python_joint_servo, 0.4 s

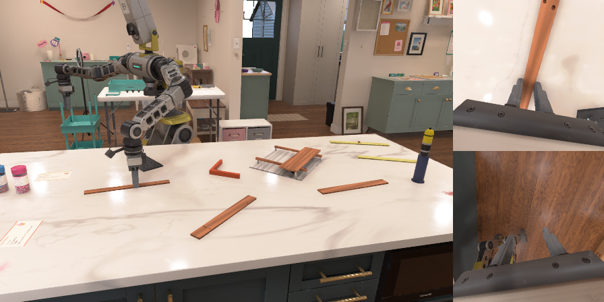R joints 45 65 -41 110 -104 102 35, 400 -340 144, 0 0 -100, 1 -100 0, 57. L joints 68 73 -93 61 -83 65 149, 401 580 16, 1 0 -100, -31 -95 0, 23. Torso joints 389. Base. Camera 835 1673 559, -59 -74 -34, -79 62 2
right.servo_j([0.785, 1.136, -0.710, 1.912, -1.822, 1.784, 0.603])
right.gripper.move(0.057)
left.servo_j([1.184, 1.272, -1.625, 1.061, -1.455, 1.141, 2.594])
left.gripper.move(0.023)
torso.move(0.389)
base.move(0.000, 0.000, 0.000)

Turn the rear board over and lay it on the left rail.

left.servo_j([1.192, 1.278, -1.623, 1.071, -1.460, 1.150, 2.598])
left.gripper.move(0.013)
